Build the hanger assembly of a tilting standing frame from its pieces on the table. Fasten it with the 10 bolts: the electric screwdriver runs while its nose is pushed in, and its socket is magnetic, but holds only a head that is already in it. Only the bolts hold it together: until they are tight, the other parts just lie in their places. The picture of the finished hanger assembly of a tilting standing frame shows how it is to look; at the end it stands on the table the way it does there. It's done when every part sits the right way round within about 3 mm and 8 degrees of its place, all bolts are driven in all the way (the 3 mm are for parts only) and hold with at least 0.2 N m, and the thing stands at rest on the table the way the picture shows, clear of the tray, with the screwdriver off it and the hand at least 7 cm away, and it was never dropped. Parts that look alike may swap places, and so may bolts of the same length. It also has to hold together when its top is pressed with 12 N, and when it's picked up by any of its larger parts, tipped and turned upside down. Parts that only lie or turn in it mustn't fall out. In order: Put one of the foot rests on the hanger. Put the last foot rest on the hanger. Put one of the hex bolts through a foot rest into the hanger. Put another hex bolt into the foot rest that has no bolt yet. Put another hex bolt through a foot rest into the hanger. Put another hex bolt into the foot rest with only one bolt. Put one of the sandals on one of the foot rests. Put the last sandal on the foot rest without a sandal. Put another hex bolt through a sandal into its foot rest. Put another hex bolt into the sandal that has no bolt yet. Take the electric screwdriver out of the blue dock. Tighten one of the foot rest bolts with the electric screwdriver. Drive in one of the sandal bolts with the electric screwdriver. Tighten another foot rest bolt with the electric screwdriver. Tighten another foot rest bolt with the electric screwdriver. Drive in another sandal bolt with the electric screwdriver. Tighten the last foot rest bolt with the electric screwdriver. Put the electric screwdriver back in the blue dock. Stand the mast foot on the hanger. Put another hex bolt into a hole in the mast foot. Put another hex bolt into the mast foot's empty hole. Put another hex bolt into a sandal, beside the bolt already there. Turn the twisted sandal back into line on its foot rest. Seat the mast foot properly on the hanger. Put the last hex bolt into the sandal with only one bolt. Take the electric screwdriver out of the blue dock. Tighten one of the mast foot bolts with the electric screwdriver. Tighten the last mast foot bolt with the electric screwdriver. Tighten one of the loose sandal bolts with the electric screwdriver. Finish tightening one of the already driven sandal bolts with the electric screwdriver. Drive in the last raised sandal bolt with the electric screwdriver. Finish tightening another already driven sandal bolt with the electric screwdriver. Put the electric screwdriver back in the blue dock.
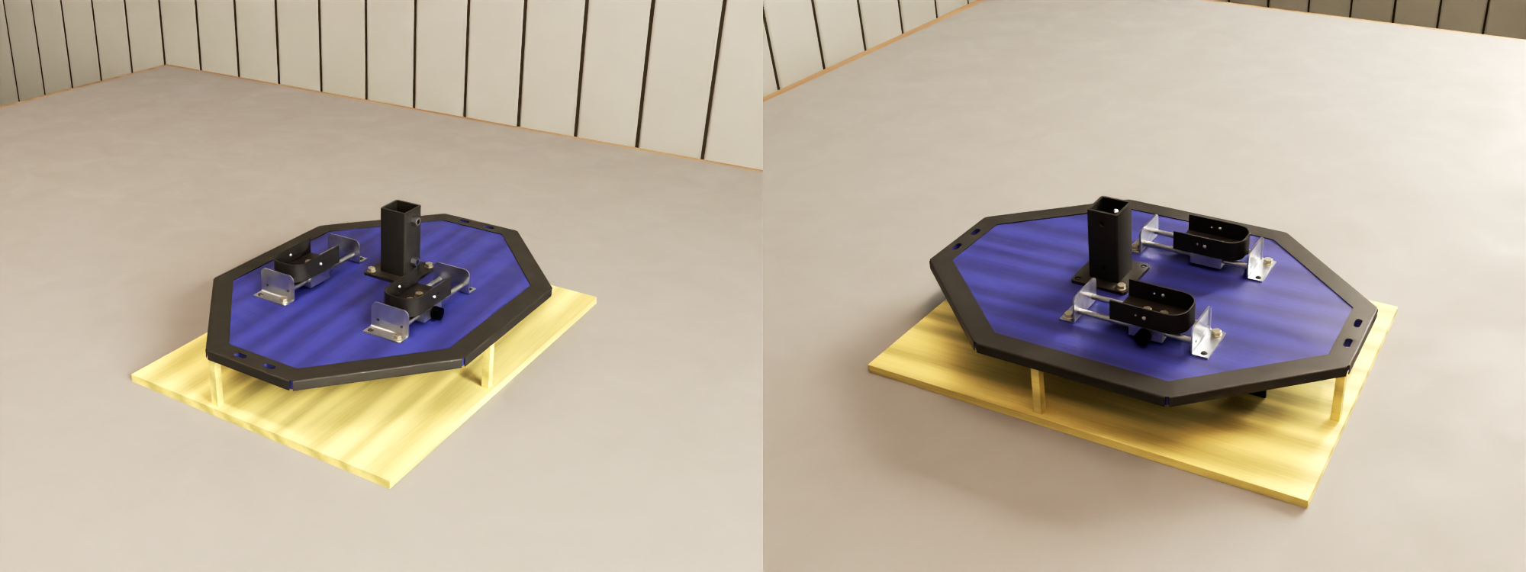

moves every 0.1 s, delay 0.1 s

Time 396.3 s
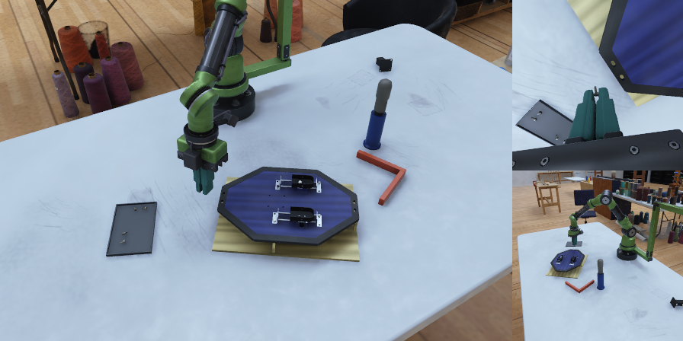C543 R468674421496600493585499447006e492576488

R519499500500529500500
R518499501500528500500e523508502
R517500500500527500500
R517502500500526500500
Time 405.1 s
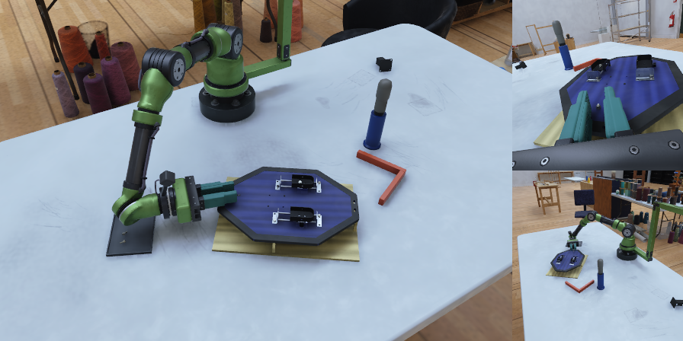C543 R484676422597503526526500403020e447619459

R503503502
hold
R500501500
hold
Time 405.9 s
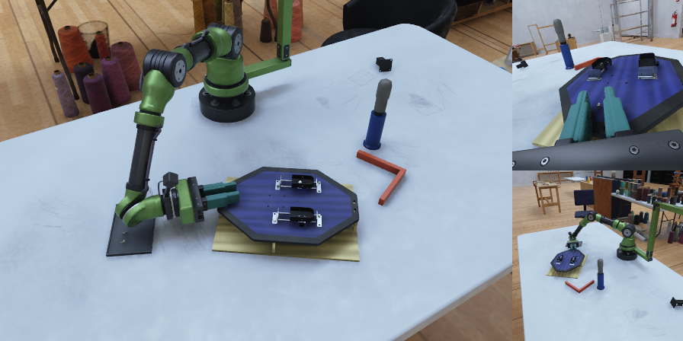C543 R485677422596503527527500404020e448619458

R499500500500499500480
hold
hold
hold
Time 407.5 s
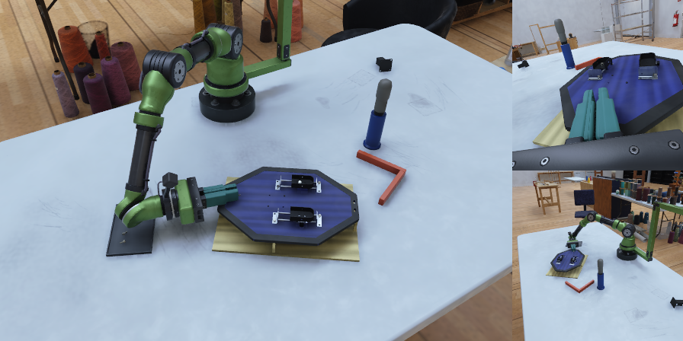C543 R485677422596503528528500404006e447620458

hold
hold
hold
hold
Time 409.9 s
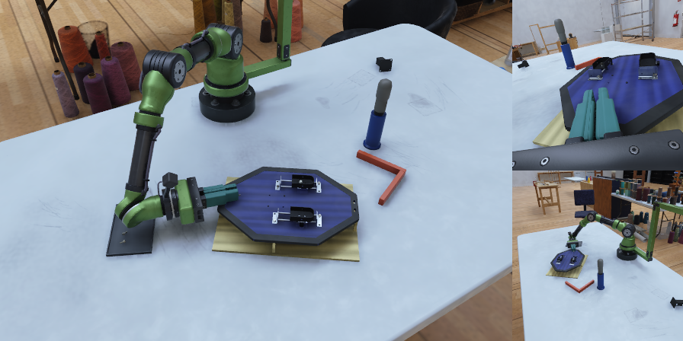C543 R485677422596503528528500404006e447620458

R500498500500500501500
R500491502499497503500
R500485503498492505500
R502484505496485509500
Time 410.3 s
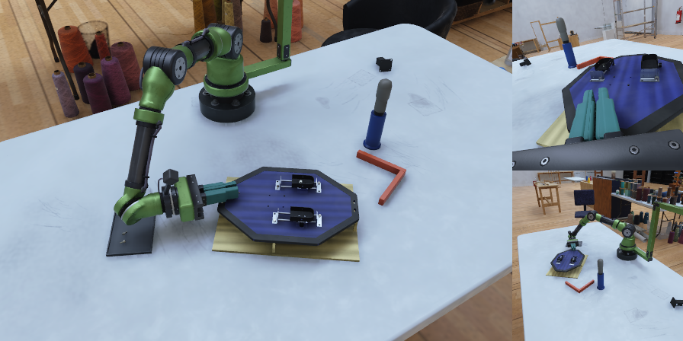C543 R485675423595506530530500405006e448618458

R503487506494479513500
R503489506492477515500
R502490506491476514500
R501490506489475513500
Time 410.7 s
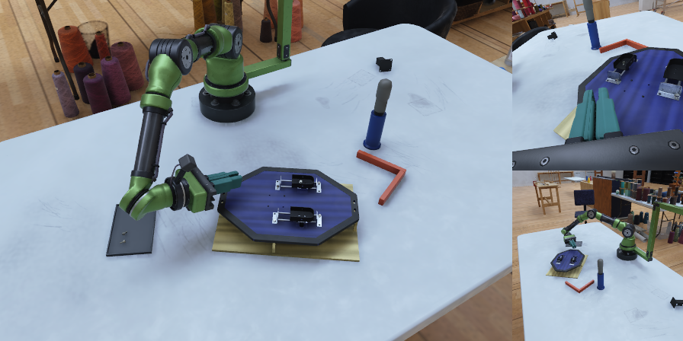C543 R486669426575530558561500421006e453612459

R501489505488475512500
R501489504487476512500
R501490503486476511500
R501489503485475509500
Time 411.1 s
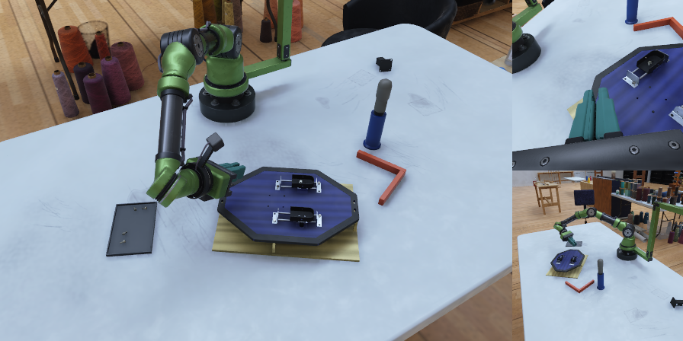C543 R487665427548551571583500444006e458609459

R501489503484475507500
R501489502484475506500
R502489500484476504500
R502489499483476503500
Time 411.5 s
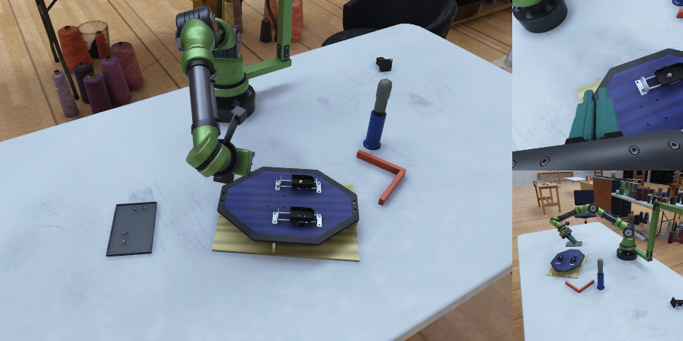C543 R487660429516571568598500478006e467599463

R503488498483476501500
R503487498483475500500
R503487498483475498500
R504487498483476496500
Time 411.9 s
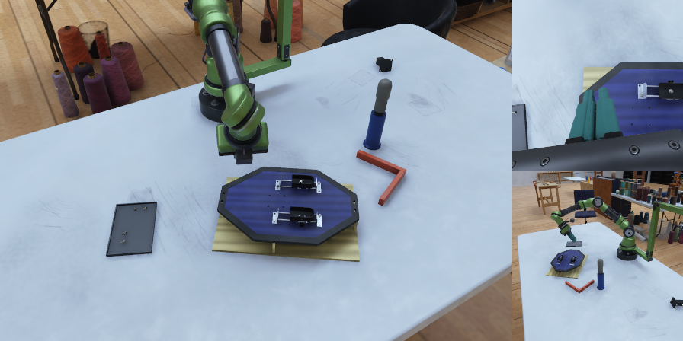C543 R488655428493587549599500515006e471588471

R505487498483476495500
R506486498484476494500
R507487497486475492500
R507489496488474491500
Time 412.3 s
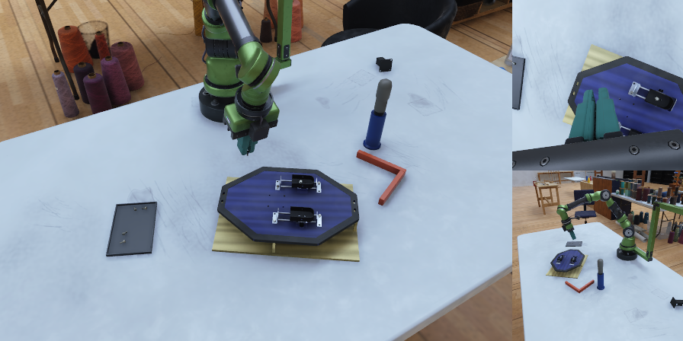C543 R491649427487597522587500549006e471576483

R508492495490473492500
R509495495493472494500
R511498495496471495500
R511503493499471498500
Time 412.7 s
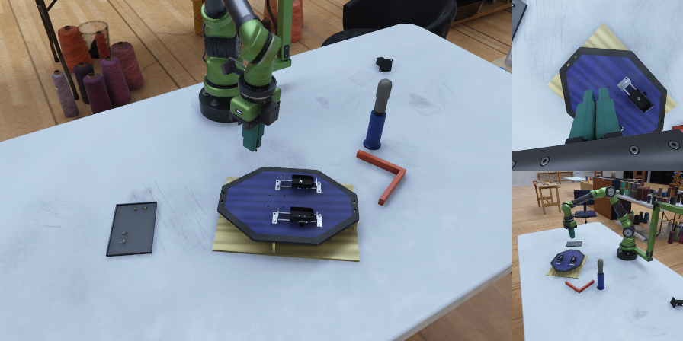C543 R494646425493600505560500580006e469571491

R511507493500471500500
R511510493501471503500
R511511492501471505500
R511511490500471506500
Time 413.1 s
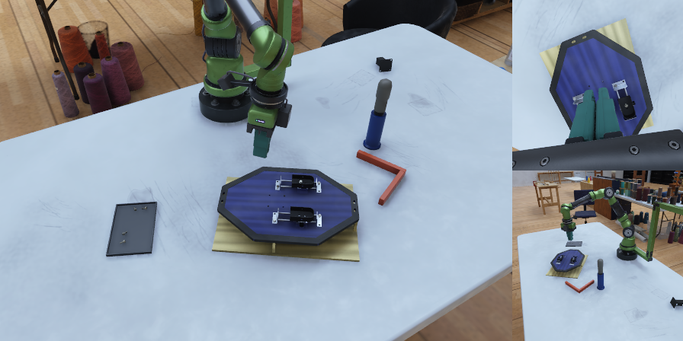C543 R499650422489599502520500598006e470573488

R510511490500471506500
R510511490499470507500
R510512489498470507500
R510512489498471506500e503506491
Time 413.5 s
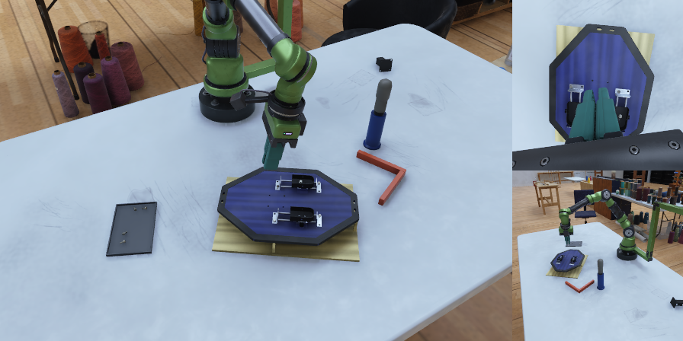C543 R503654418480598495476500597006e473576483

R510511488497471505500
R510512488496471505500
R512512488496471505500
R512512488495471505500
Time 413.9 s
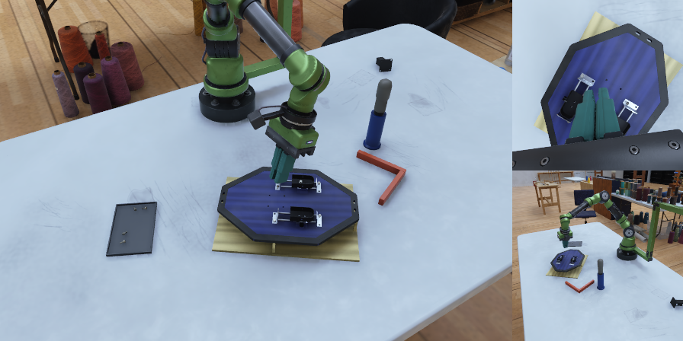C543 R508660413477596481437500578006e475578481

R512512488495471504500
R512512488495471504500
R513512489494471503500
R514512490494472502500e492503496
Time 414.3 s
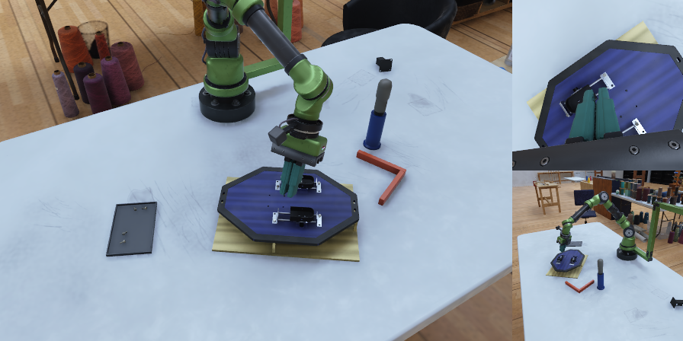C543 R513665407483592465410500544006e475579479

R513511490494474501500
R510512493496481501500
R506512496497488500500
R503508498
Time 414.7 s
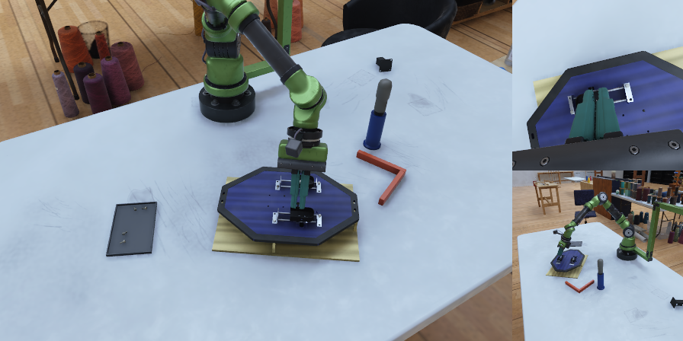C543 R518670404494589455401500512006e472581477

hold
R500500500500500500500
hold
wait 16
R501502499
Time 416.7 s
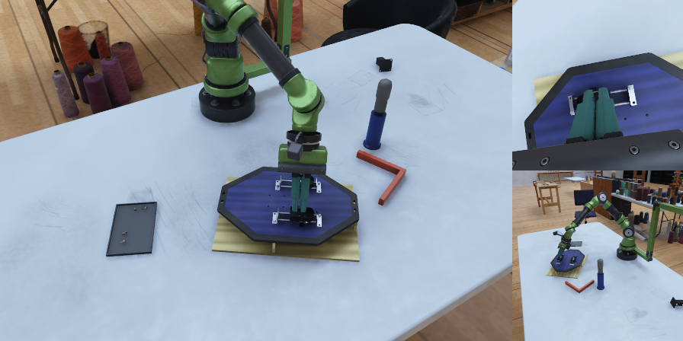C543 R518671403496589454400500509006e472581477

R501504498
R500505498
R500505498
R500505499
